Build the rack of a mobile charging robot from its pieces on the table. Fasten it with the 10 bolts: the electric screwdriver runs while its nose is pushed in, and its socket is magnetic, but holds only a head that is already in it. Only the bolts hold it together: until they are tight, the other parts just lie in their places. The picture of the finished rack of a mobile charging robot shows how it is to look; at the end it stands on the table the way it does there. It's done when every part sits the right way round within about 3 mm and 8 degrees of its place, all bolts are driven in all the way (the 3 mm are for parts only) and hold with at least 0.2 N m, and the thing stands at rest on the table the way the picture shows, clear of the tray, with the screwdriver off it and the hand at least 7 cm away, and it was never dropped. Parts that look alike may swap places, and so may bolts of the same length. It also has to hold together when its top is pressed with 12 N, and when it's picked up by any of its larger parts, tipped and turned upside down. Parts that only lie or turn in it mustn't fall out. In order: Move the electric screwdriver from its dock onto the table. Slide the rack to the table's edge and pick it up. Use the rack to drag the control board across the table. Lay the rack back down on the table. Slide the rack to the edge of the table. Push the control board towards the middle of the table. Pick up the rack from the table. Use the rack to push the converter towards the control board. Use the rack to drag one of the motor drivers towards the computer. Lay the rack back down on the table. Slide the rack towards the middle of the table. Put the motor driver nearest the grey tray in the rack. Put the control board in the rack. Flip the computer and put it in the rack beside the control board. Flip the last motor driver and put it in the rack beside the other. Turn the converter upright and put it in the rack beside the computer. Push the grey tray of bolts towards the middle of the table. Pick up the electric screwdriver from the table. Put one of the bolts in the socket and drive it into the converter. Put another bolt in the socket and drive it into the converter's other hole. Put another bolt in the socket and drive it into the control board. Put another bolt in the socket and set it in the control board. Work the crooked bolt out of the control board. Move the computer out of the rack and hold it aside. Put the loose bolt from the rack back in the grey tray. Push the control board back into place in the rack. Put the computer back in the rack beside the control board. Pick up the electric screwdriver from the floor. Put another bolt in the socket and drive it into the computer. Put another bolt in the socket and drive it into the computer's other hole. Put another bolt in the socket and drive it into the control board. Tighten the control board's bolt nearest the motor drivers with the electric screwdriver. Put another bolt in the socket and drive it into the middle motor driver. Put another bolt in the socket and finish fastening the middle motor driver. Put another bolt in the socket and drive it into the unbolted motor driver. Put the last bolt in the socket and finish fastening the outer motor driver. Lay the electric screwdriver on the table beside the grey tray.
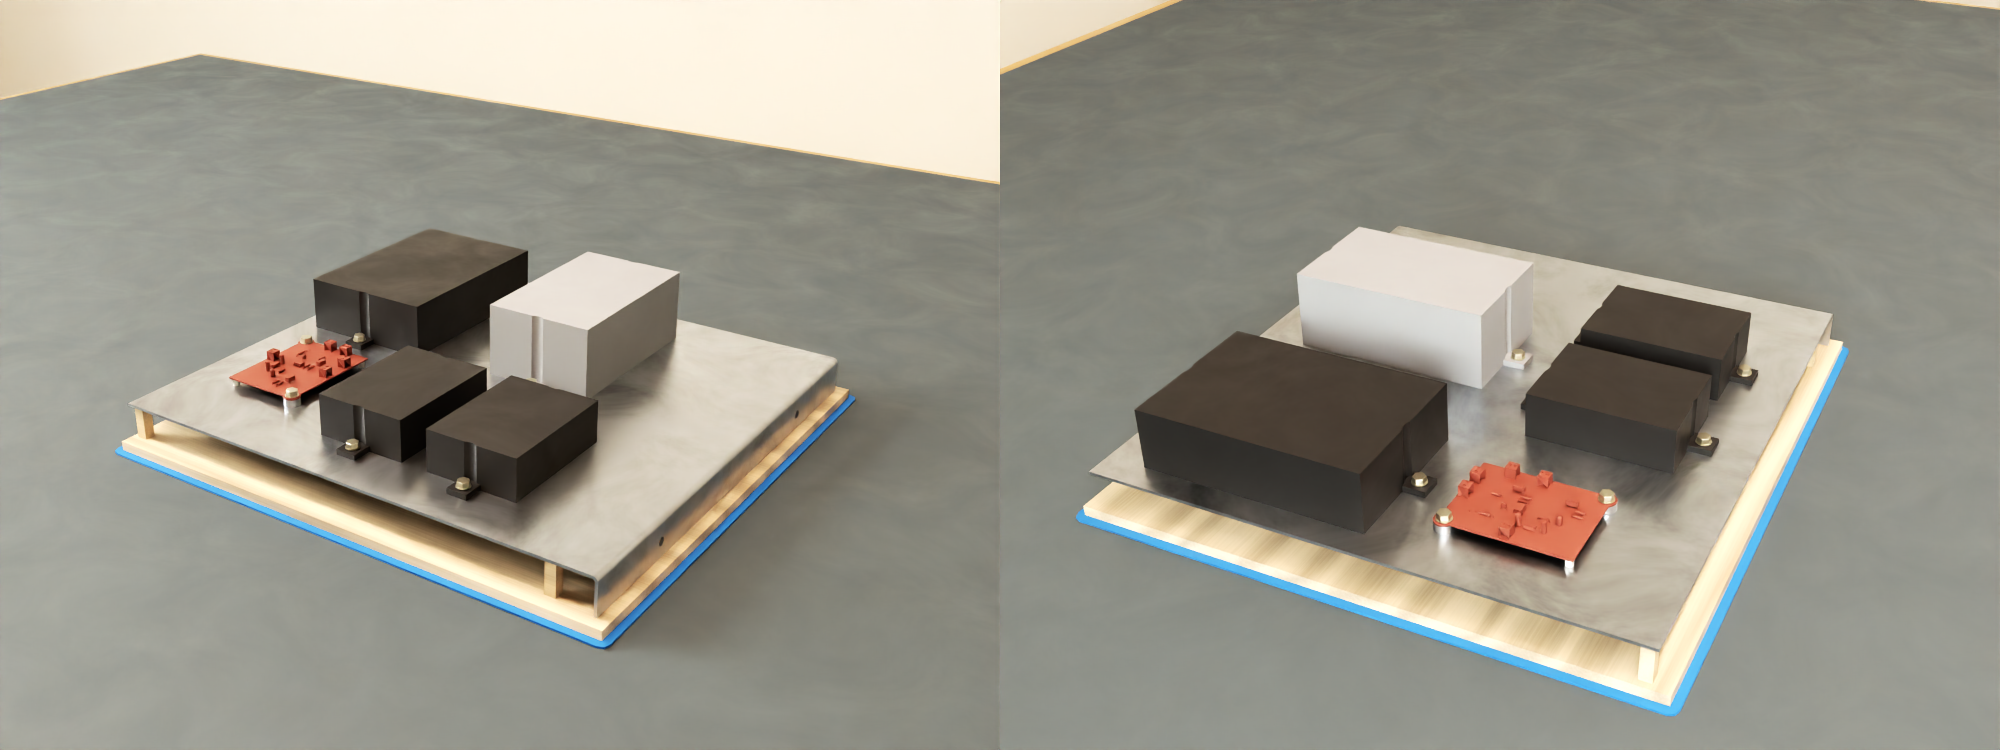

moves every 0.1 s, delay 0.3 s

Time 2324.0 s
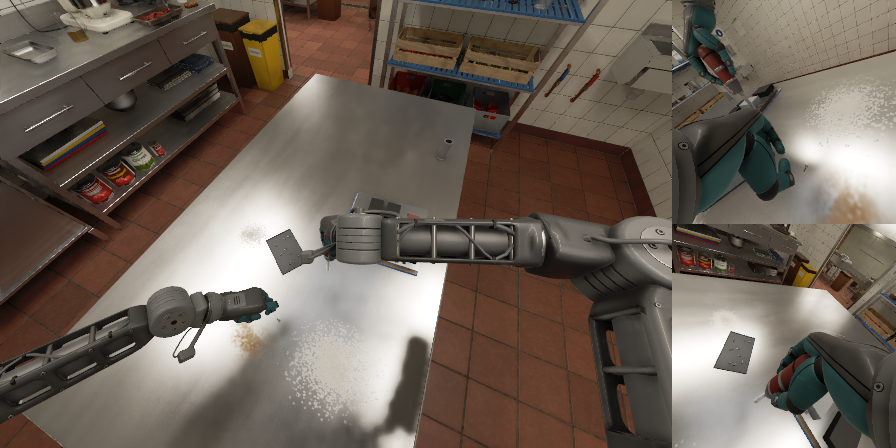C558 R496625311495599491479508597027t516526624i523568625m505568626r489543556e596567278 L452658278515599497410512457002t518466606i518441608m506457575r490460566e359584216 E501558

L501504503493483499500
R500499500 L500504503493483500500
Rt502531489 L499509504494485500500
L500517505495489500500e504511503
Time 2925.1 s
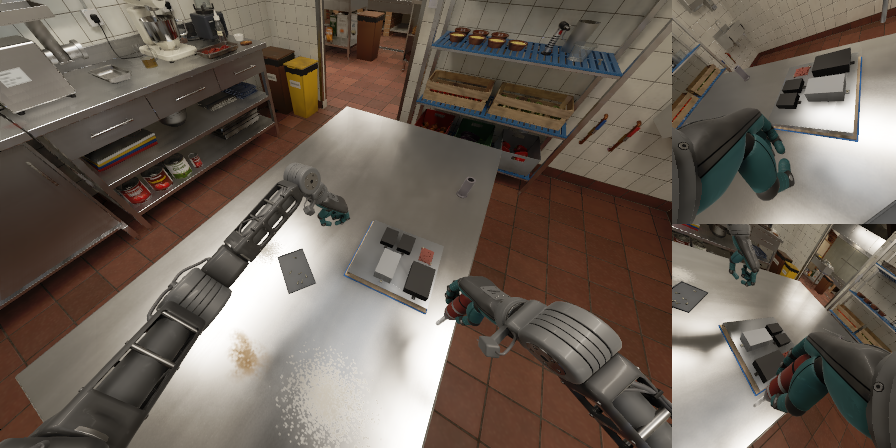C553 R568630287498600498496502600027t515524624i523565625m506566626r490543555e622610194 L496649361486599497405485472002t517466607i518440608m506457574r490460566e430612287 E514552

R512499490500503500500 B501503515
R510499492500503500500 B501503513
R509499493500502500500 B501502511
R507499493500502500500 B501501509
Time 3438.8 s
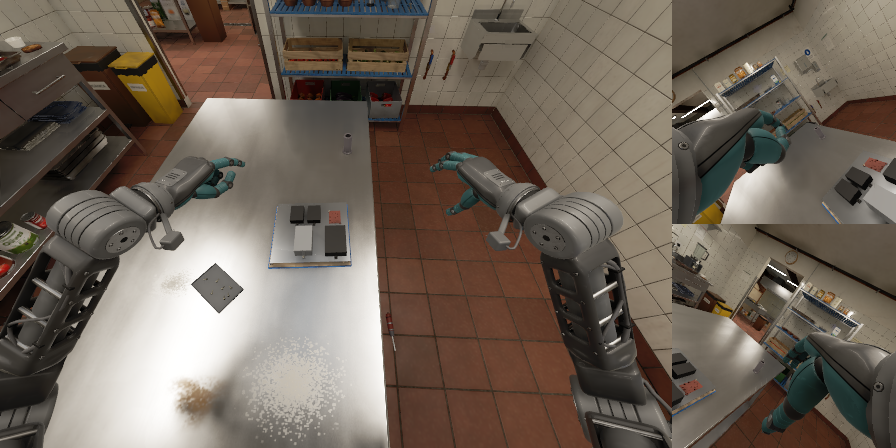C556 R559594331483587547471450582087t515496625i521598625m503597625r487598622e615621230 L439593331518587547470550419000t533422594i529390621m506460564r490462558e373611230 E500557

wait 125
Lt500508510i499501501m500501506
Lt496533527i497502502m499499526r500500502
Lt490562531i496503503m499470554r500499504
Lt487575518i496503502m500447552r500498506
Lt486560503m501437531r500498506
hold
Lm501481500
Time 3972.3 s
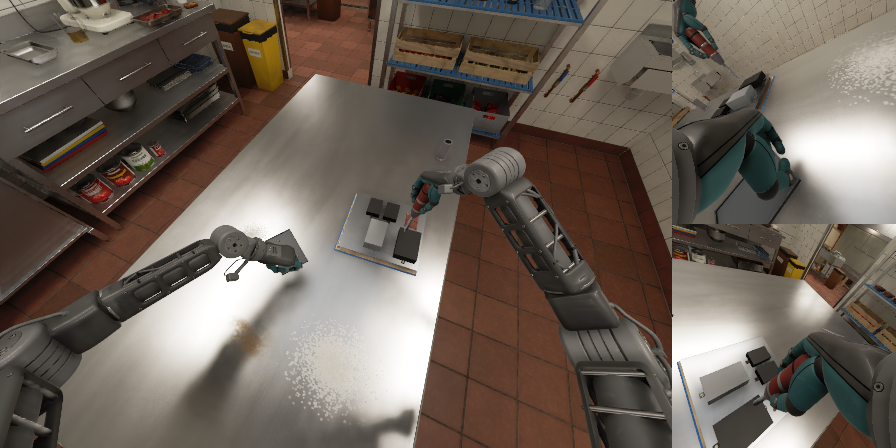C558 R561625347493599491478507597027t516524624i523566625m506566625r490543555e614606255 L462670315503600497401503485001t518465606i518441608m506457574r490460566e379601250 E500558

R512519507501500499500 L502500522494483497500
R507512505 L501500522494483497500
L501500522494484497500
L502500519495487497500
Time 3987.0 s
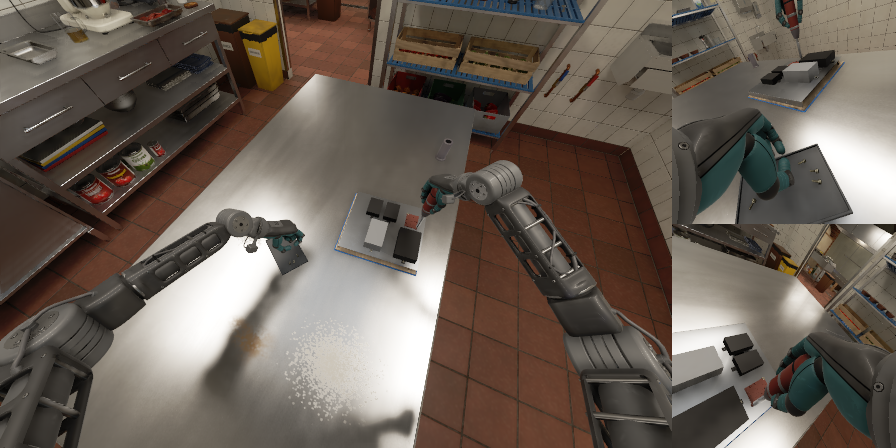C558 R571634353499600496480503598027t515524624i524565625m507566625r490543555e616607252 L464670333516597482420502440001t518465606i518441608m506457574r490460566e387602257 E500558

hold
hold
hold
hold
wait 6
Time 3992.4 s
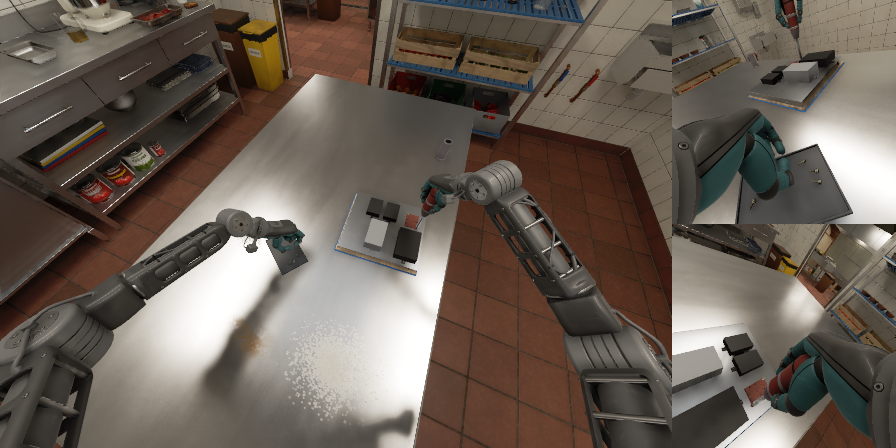C558 R571635353499600496480503598027t515524624i524565625m507566625r490543555e616607252 L464670333516597482420502440001t518465606i518441608m506457574r490460566e387602257 E500558

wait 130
R500499500
R500500500
hold
R500500500
R500500500
hold
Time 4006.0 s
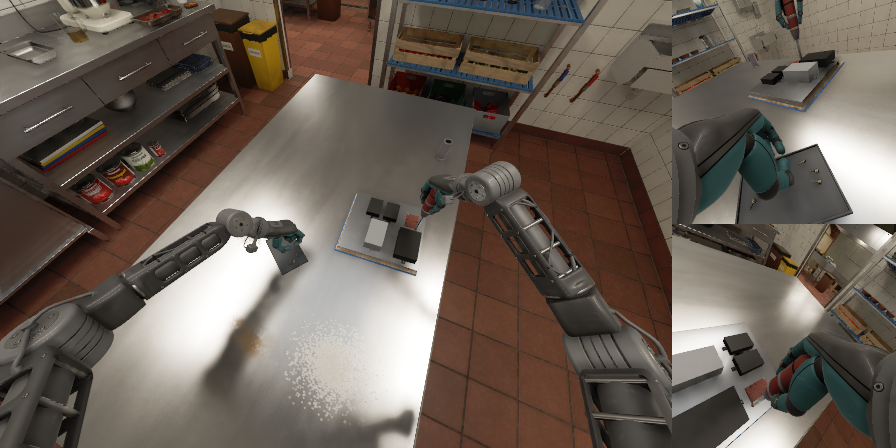C558 R571635353499600496480503598027t515524624i524565625m507566625r490543555e615607252 L464670333516597482420502440001t518465606i518441608m506457574r490460566e387602257 E500558

hold
hold
hold
hold
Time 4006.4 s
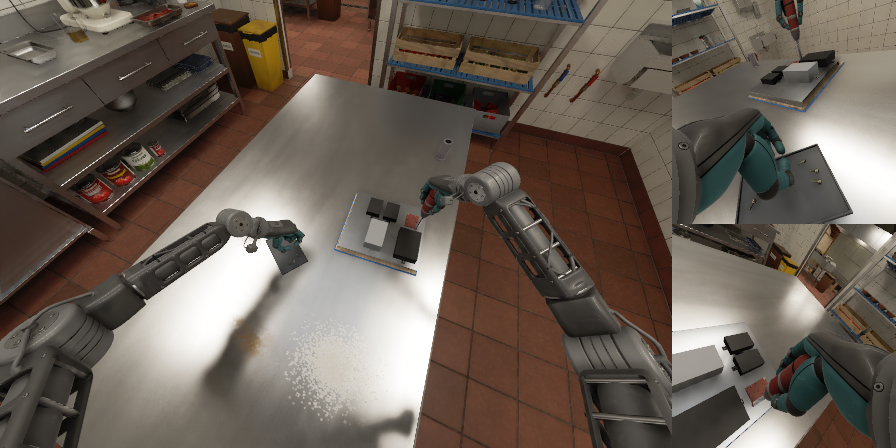C558 R571636353499600496480503598027t515524624i524565625m507566625r490543555e615607252 L464670333516597482420502440001t518465606i518441608m506457574r490460566e387602257 E500558

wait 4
R500500501
hold
R500500500
hold
hold
hold
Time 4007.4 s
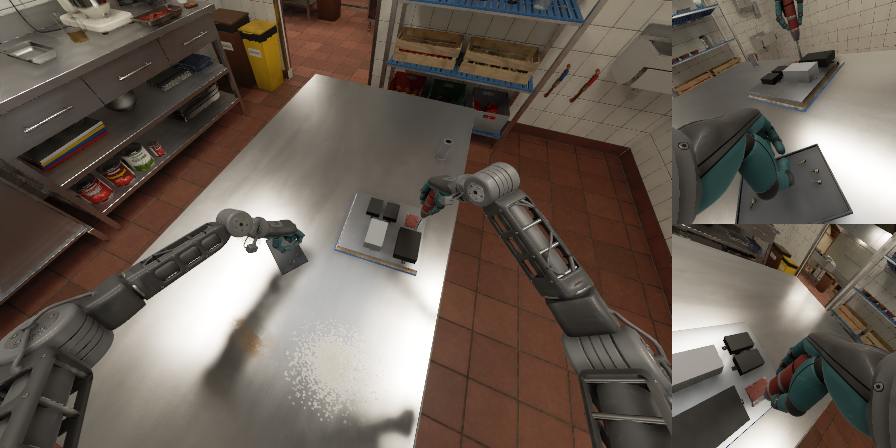C558 R571636353499600496480503598027t515524624i524565625m507566625r490543555e615608252 L464670333516597482420502440001t518465606i518441608m506457574r490460566e387602257 E500558

hold
hold
hold
hold
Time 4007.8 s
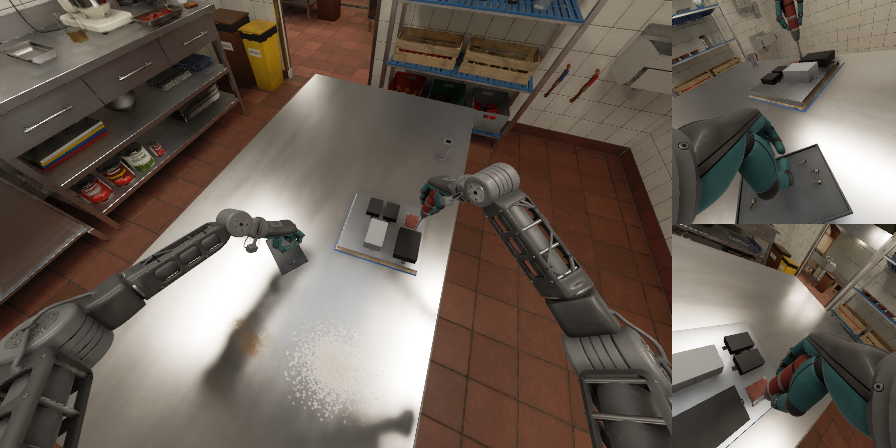C558 R571636353499600496480503598027t515524624i524565625m507566625r490543555e615608252 L464670333516597482420502440001t518465606i518441608m506457574r490460566e387602257 E500558

hold
hold
R500500501
hold
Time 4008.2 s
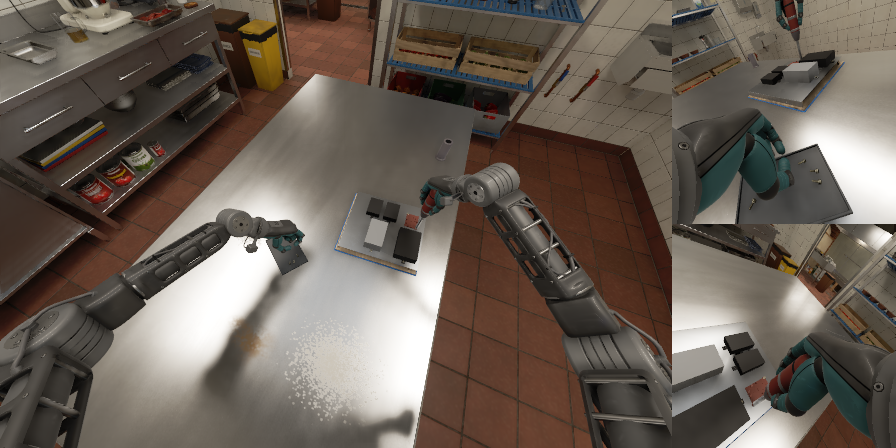C558 R571636353499600496480503598027t515524624i524565625m507566625r490543555e615608252 L464670333516597482420502440001t518465606i518441608m506457574r490460566e387602257 E500558

hold
hold
hold
hold
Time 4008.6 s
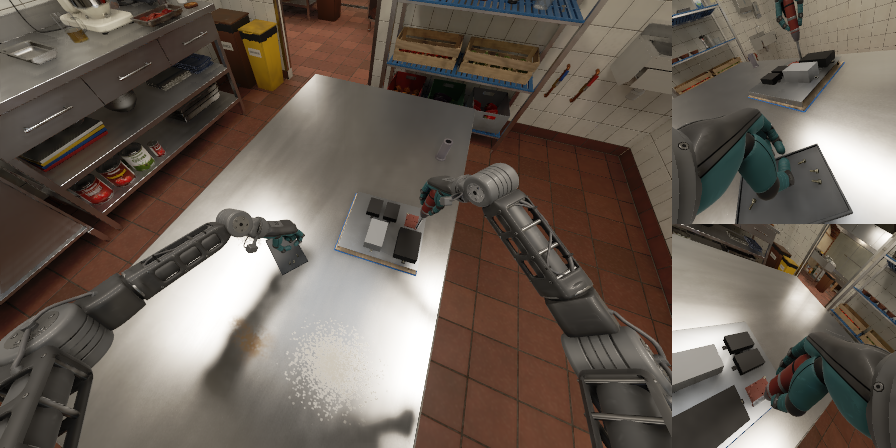C558 R571636353499600496480503598027t515524624i524565625m507566625r490543555e615608252 L464670333516597482420502440001t518465606i518441608m506457574r490460566e387602257 E500558

hold
hold
hold
R500499500
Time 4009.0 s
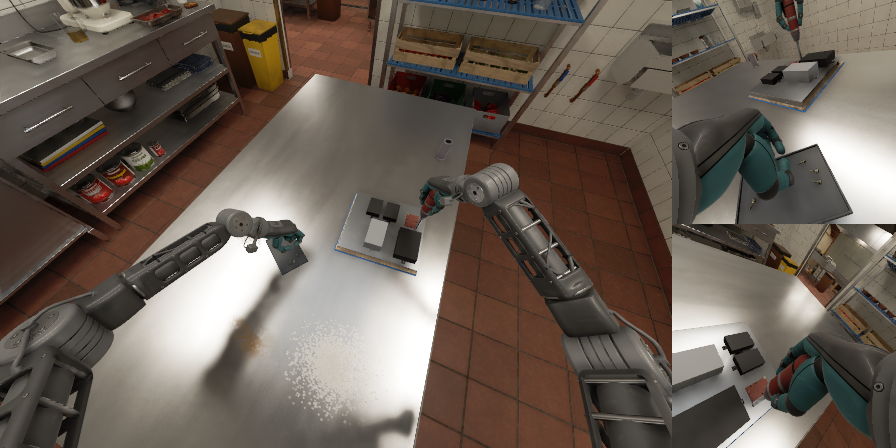C558 R571636353499600496480503598027t515524624i524565625m507566625r490543555e615608252 L464670333516597482420502440001t518465606i518441608m506457574r490460566e387602257 E500558

hold
R501500500
hold
hold
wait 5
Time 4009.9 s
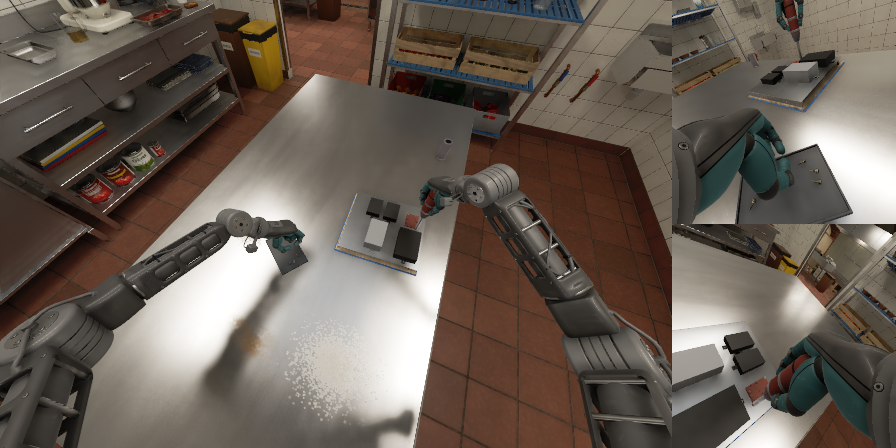C558 R571637353499600496480503598027t515524624i524565625m507566625r490543555e615608252 L464670333516597482420502440001t518465606i518441608m506457574r490460566e387602257 E500558

hold
hold
hold
hold
hold
hold
hold
hold
hold
hold
hold
hold
hold
hold
hold
hold
hold
hold
hold
hold
hold
hold
hold
hold
hold
hold
hold
hold
hold
Rt503531489
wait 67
R500501500
R500503500
R500504500
R500504500
R500505500
R500505499
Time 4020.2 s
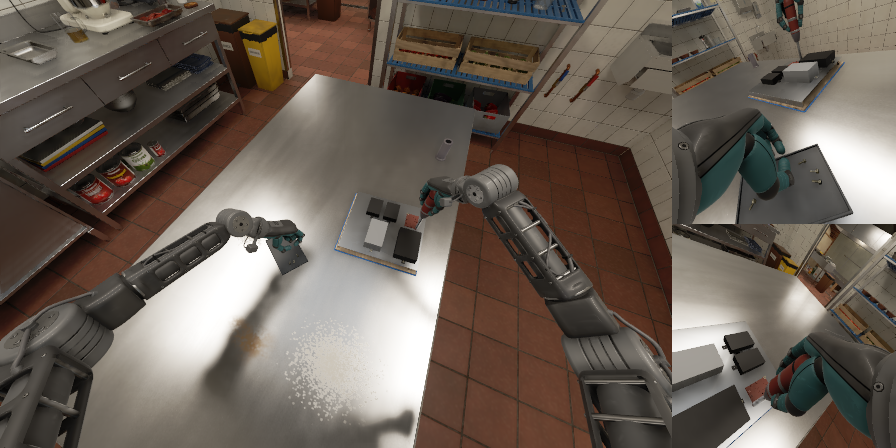C558 R571637353499600497480503598027t515524624i524565625m507566625r490543555e615608251 L464670334516597482420502440001t518465606i518441608m506457574r490460566e387602257 E500558

R500505499
R500505499
hold
R499506499
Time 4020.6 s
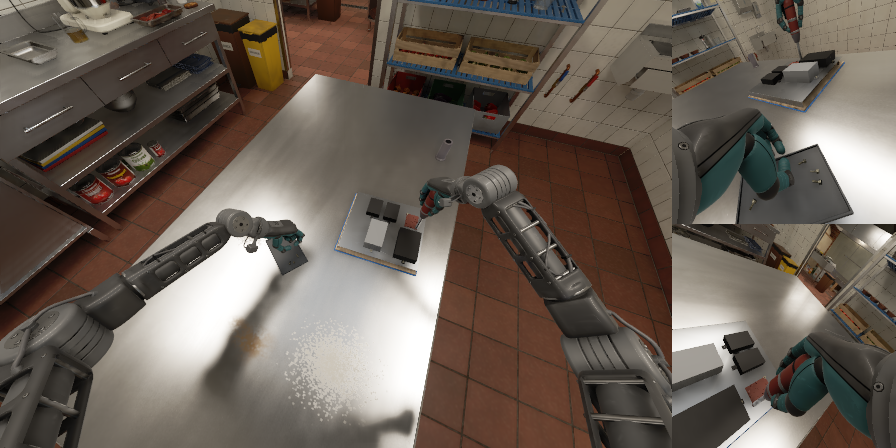C558 R571638353499600497480503598027t515524624i524565625m507566625r490543555e615608251 L464670334516597482420502440001t518465606i518441608m506457574r490460566e387602257 E500558

hold
hold
hold
hold
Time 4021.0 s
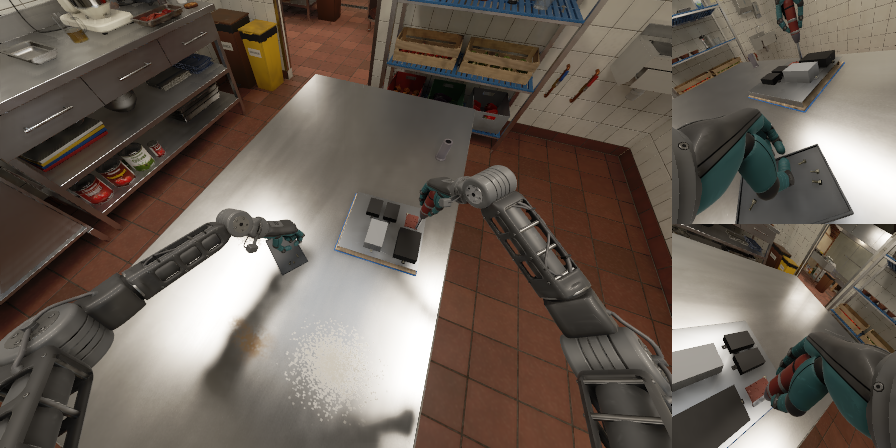C558 R571638353499600497480503598027t515524624i524565625m507566625r490543555e615608251 L464670334516597482420502440001t518465606i518441608m506457574r490460566e387602257 E500558

R500506499
hold
hold
hold
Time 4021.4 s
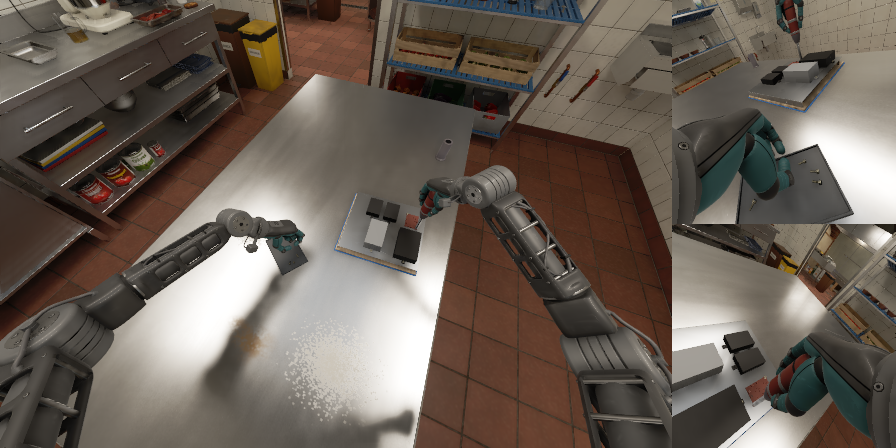C558 R571638353499600497480503598027t515524624i524565625m507566625r490543555e615608251 L464670334516597482420502440001t518465606i518441608m506457574r490460566e387602257 E500558

hold
R500506498
hold
hold
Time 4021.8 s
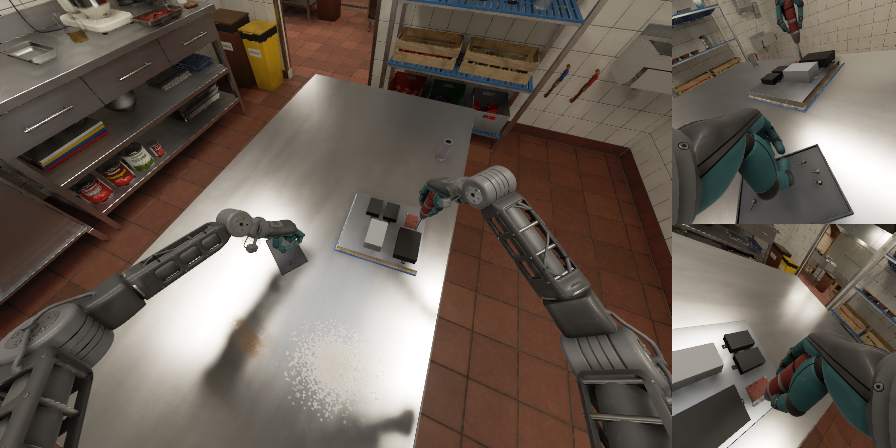C558 R571638353499600496480503598027t515524624i524565625m507566625r490543555e615608251 L464670334516597482420502440001t518465606i518441608m506457574r490460566e387602257 E500558

R499506499
hold
hold
hold
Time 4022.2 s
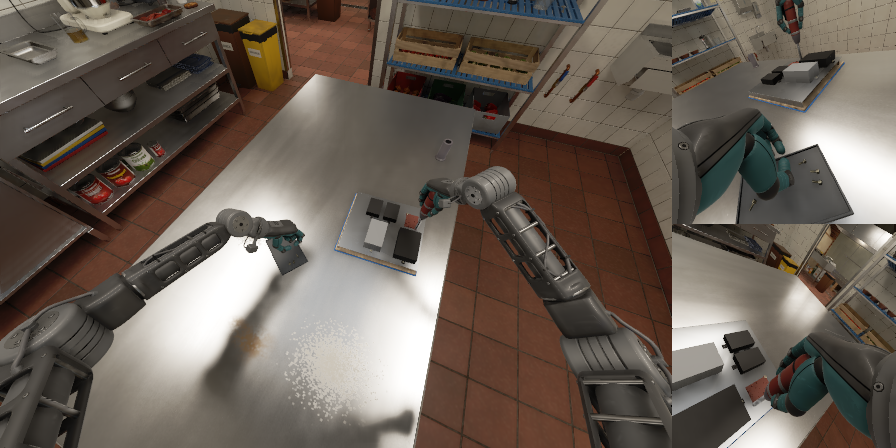C558 R571639353499600497480503598027t515524624i524565625m507566625r490543555e615608251 L464670334516597482420502440001t518465606i518441608m506457574r490460566e387602257 E500558

R500506498
hold
hold
hold
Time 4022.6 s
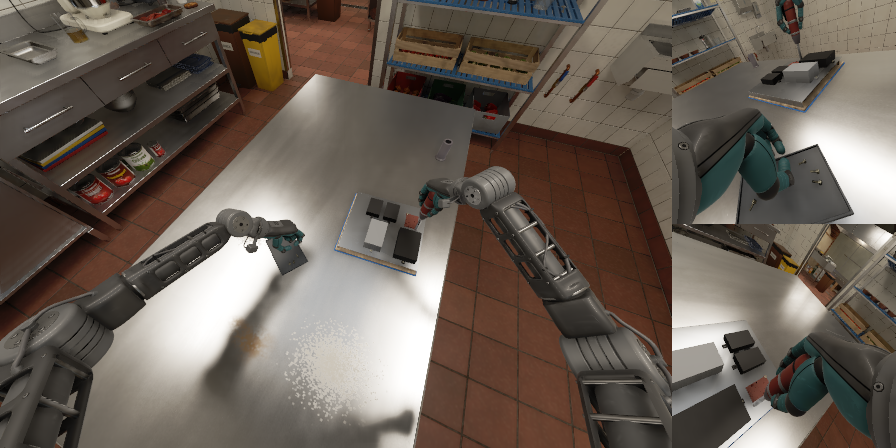C558 R571639353499600497480503598027t515524624i524565625m507566625r490543555e615608251 L464670334516597482420502440001t518465606i518441608m506457574r490460566e387602257 E500558

R500506499
hold
hold
hold
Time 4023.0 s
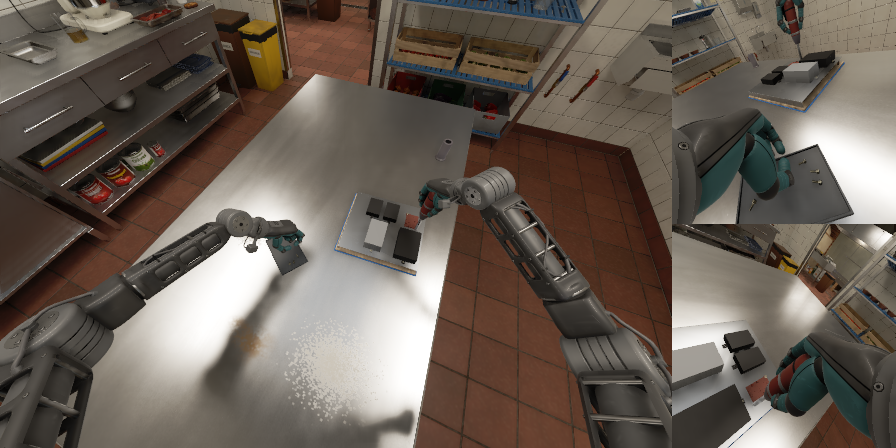C558 R571639353499600497480503598027t515524624i524565625m507566625r490543555e615609251 L464670334516597482420502440001t518465606i518441608m506457574r490460566e387602257 E500558

hold
hold
hold
Rt509531489i498488496
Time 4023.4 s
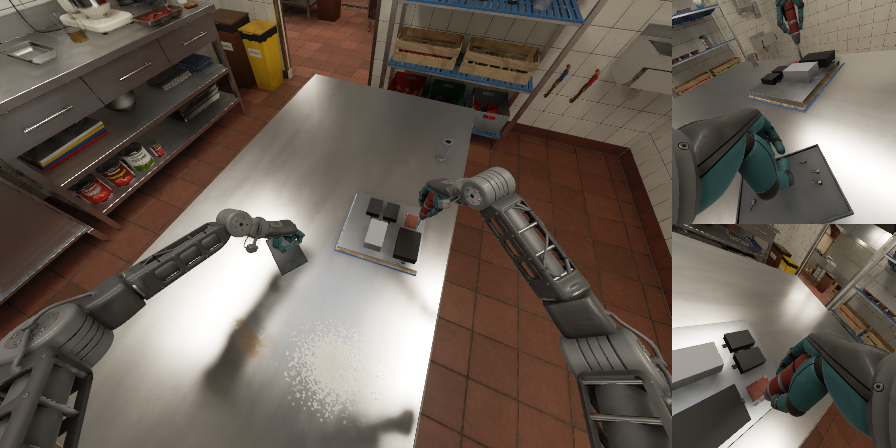C558 R571639353499600497480503598027t515524624i524565625m507566625r490543555e615609251 L464670334516597482420502440001t518465606i518441608m506457574r490460566e387602257 E500558

hold
Rt507532489e483522497
Ri497487496
R498507498m499486494
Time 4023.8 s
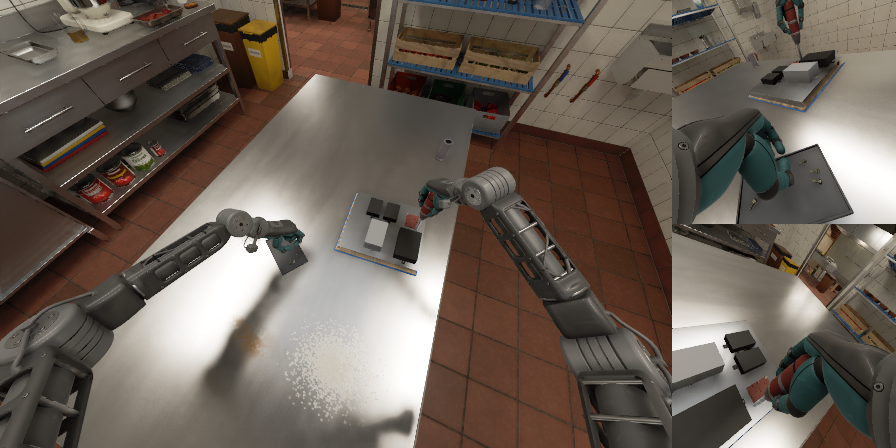C558 R571639353499600497480503598027t514523624i524564625m507566625r490543555e615609251 L464670334516597482420502440001t518465606i518441608m506457574r490460566e387602257 E500558

hold
Rt503523493i499490497m500490496
R499503498t500507499i500497499m500497499
R498500498499500499500t499499500i500501500m500501500
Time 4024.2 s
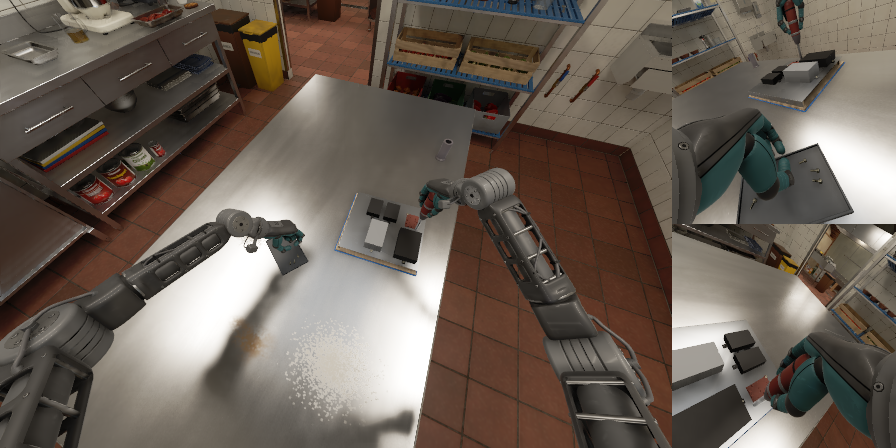C558 R571640353499600497480503598027t515523624i523565625m506566625r490543555e611614251 L464670334516597482420502440001t518465606i518441608m506457574r490460566e387602257 E500558

R498497498t499497500i500503500m500503500
R498496498498500499500t500497500i500503500m500503500
hold
Rm500501500
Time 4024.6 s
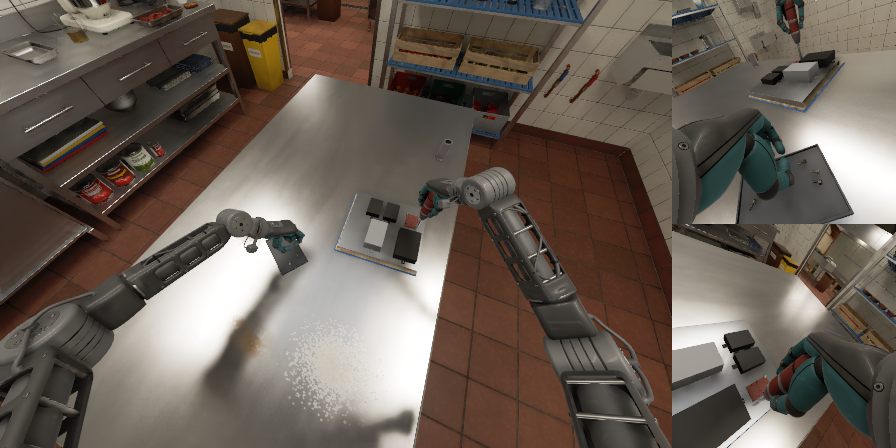C558 R570639353500600496480504598030t515521624i524567625m506567625r490543555e611614251 L464670334516597482420502440001t518465606i518441608m506457574r490460566e387602257 E500558

R500504500t500501500i500501500m500502500r500499503
R500506500i500501500r500498504
R500505499i500501500m500501500r500499504
Rt500501500i500501500
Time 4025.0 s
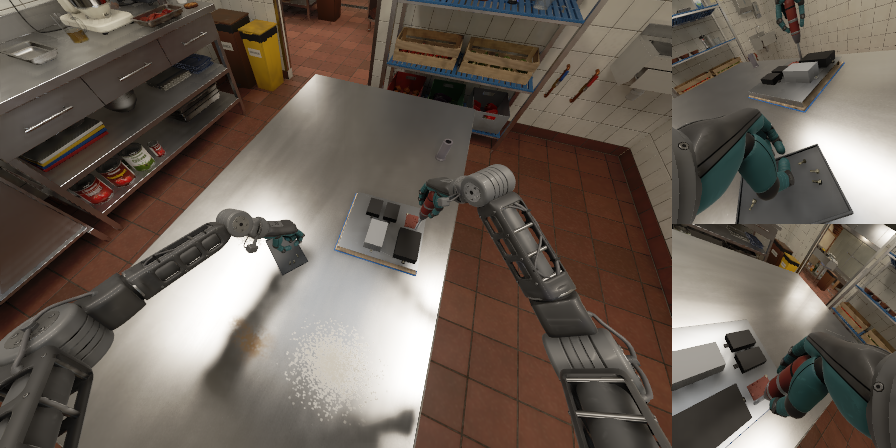C558 R570638353500600495480505598035t515519624i524569625m506570625r490543555e611613252 L464670334516597482420502440001t518465606i518441608m506457574r490460566e387602257 E500558

Ri500496500m500495500r500499507
hold
Rm500495500
Rt500502500i500501500m500499500
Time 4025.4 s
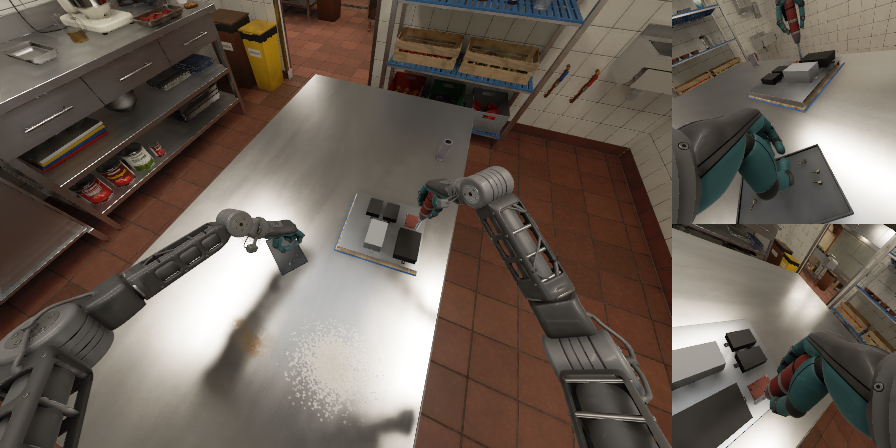C558 R570639352500600495480505598035t515520624i524570625m506571625r490541560e610614251 L464670334516597482420502440001t518465606i518441608m506457574r490460566e387602257 E500558

Rt501514498i499495499m500494498r500500499
Rt502525493i499489497m500489495r500500497
Rt502530490i498485495m499485493
Rr500500497
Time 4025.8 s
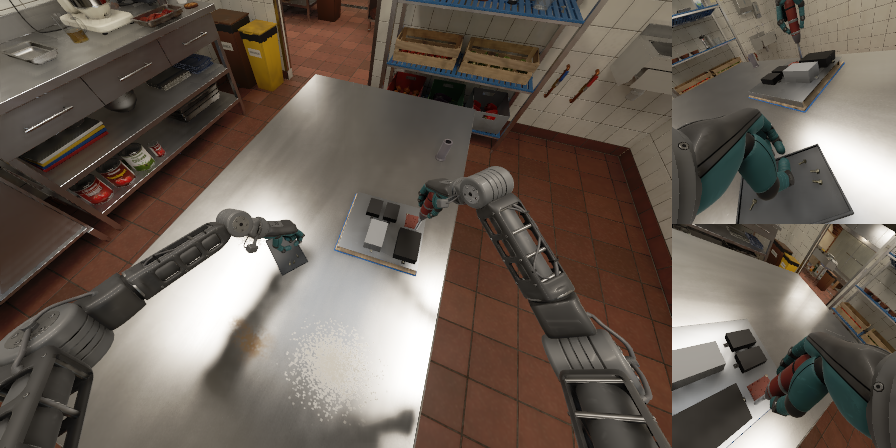C558 R570639353500600495480505598032t515521624i524568625m506568626r490540566e610614251 L464670334516597482420502440001t518465606i518441608m506457574r490460566e387602257 E500558

R500502500t502530490i498485496m499484494r500500497
hold
Rr500500497
hold
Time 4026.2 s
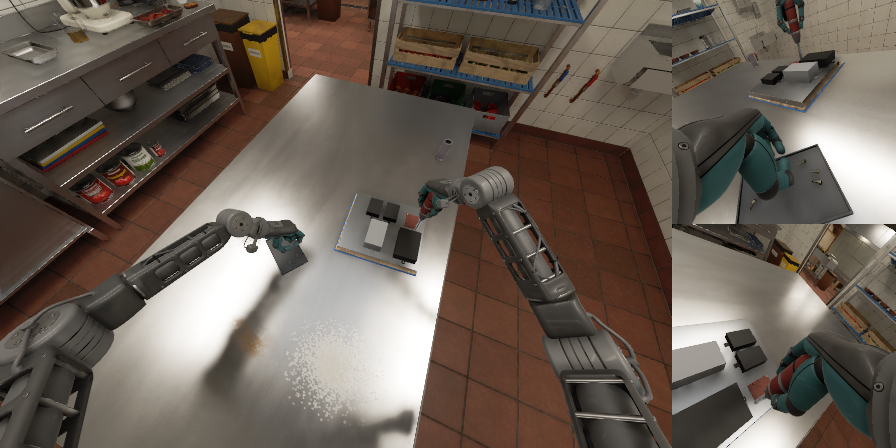C558 R570639352500600495480505598027t515524624i524566625m506567625r490540562e610614251 L464670334516597482420502440001t518465606i518441608m506457574r490460566e387602257 E500558

Rr500501497
hold
Rr500501498
Rr500501498
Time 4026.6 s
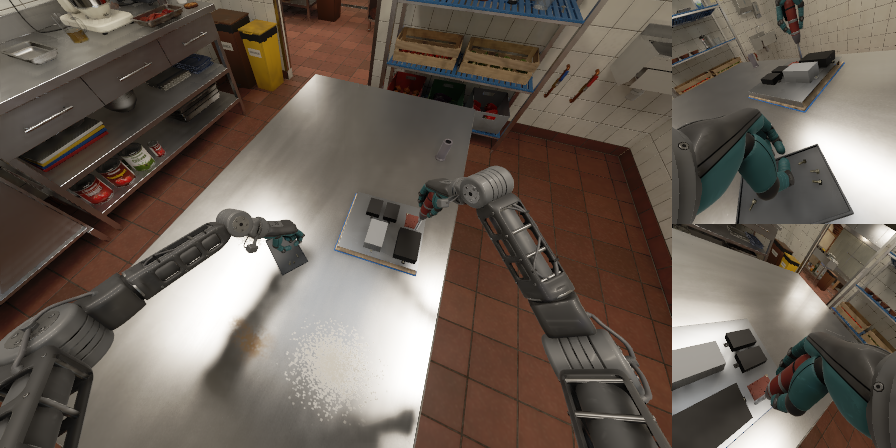C558 R570639353500600495480505598027t515524624i524566625m506567625r490540559e610614251 L464670334516597482420502440001t518465606i518441608m506457574r490460566e387602257 E500558

Rr500501499
Rr500501499
R500501499
R500497499
R500494499r500501500
R500491500
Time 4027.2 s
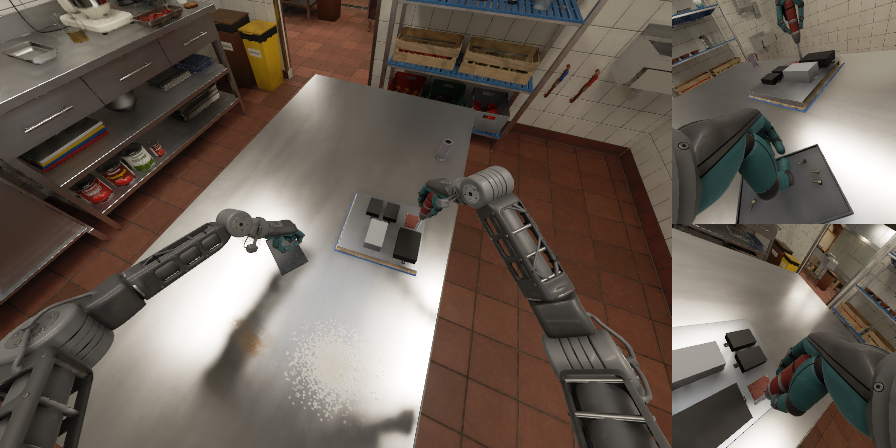C558 R570639353500600495480505598027t515524624i524566625m506567625r490542556e610614251 L464670334516597482420502440001t518465606i518441608m506457574r490460566e387602257 E500558

R500487501i497485495
R500486501
R500485501i498485495
R500481501
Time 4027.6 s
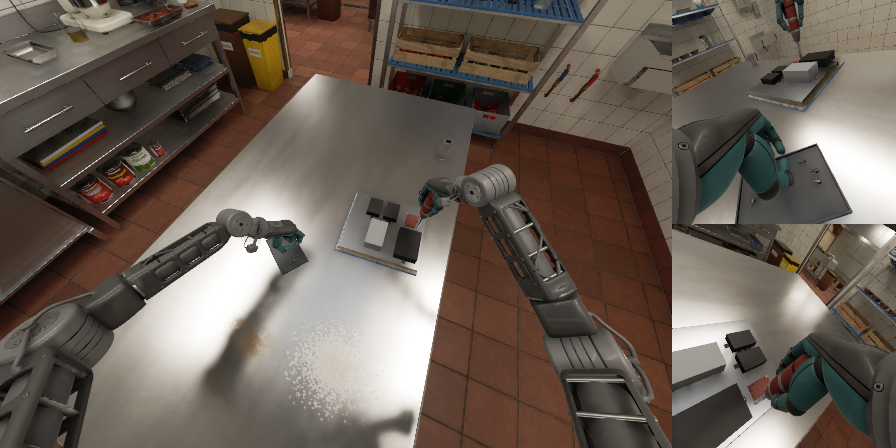C558 R570637352500600495480505598027t515524624i524566625m506567625r490543556e611613252 L464670333516597482420502440001t518465606i518441608m506457574r490460566e387602258 E500558

R500478500
R500477501
R500481501
R499489500
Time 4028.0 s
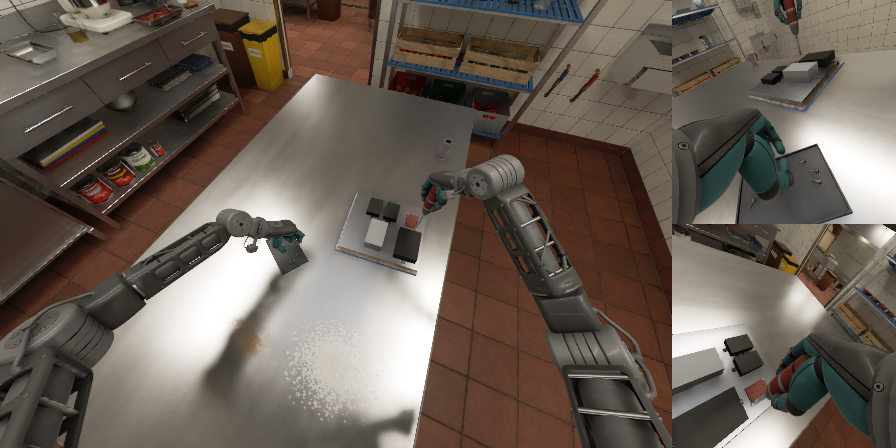C558 R570630352500600495480505598027t515524624i524566625m505567625r490543556e611611253 L464670333516597482420502440001t518465606i518441608m506457574r490460566e387602257 E500558

hold
R500499500
hold
hold
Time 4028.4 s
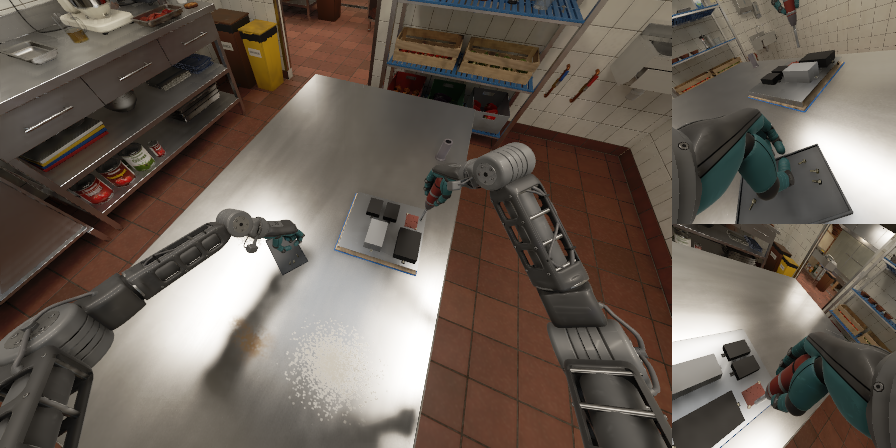C558 R570624352500600495480505598027t515524624i524566625m505567625r490543556e611609255 L464670334516597482420502440001t518465606i518441608m506457574r490460566e387602257 E500558

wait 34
Ri497484495
hold
hold
hold
hold
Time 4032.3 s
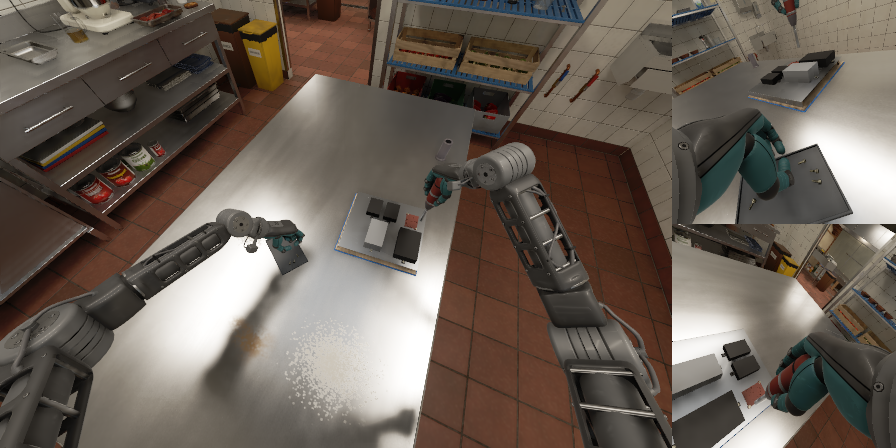C558 R570625352500600495480505598027t515524624i524566625m505567625r490543556e611609256 L464670333516597482420502440001t518465606i518441608m506457574r490460566e387602257 E500558

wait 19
Rt502530490
hold
hold
hold
hold
hold
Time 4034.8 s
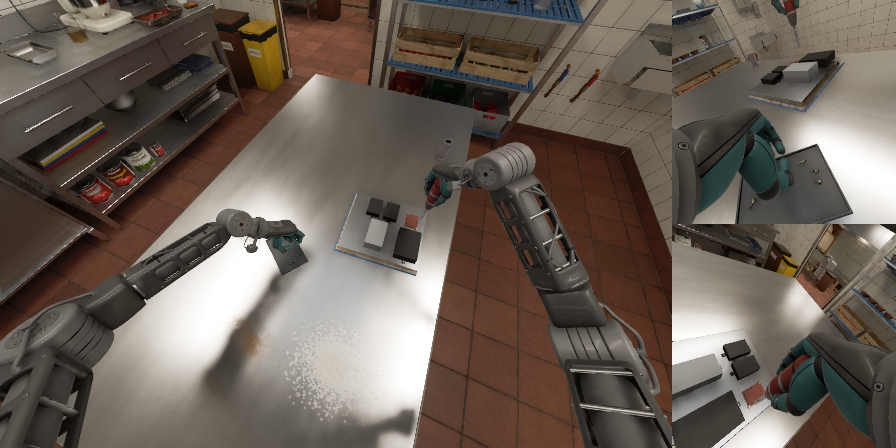C558 R570625352500600495480505598027t515524624i523566625m505567625r490543556e611609256 L464670333516597482420502440001t518465606i518441608m506457574r490460566e387602257 E500558

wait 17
Rm501485494
hold
Ri498484494m500485494
hold
hold
hold
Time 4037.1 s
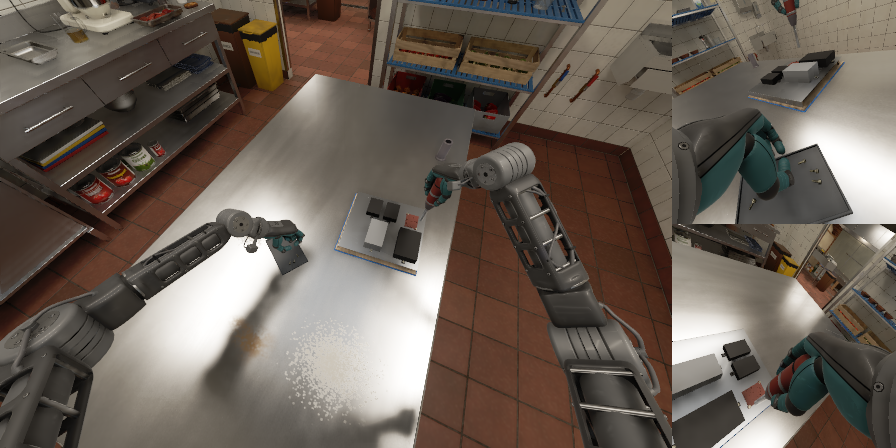C558 R570625352500600495480505598027t515524624i523566625m507567626r490544556e611609256 L464670333516597482420502440001t518465606i518441608m506457574r490460566e387602257 E500558

hold
hold
hold
hold
hold
hold
hold
hold
hold
hold
hold
hold
Ri498485495
hold
hold
hold
hold
hold
hold
hold
hold
hold
Rt503530490
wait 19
Rt504530490
R500499503
R497498512
R494498523
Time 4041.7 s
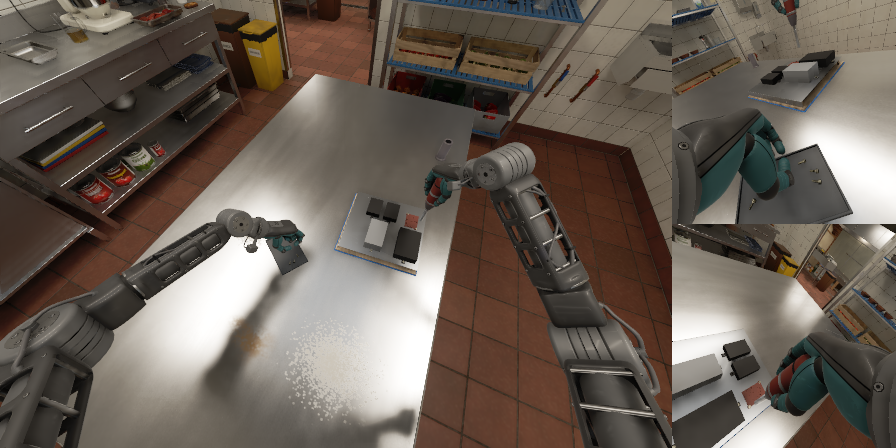C558 R570625352500600495480505598027t515524624i523566625m506567626r490544556e611609256 L464670333516597482420502440001t518465606i518441608m506457574r490460566e387602257 E500558

R491498533501500501500
R491502536
R494512526501500501500
R497522513
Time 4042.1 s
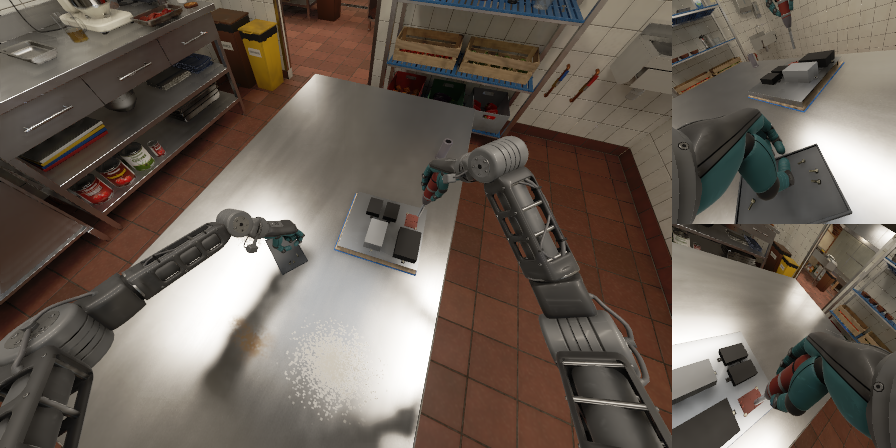C558 R568624359500600495480505598027t516524624i523566625m506567625r490544556e607608259 L464670333516597482420502440001t518465606i518441608m506457574r490460566e387602258 E500558

R499525504
R499521501
R500511501t502530490
hold
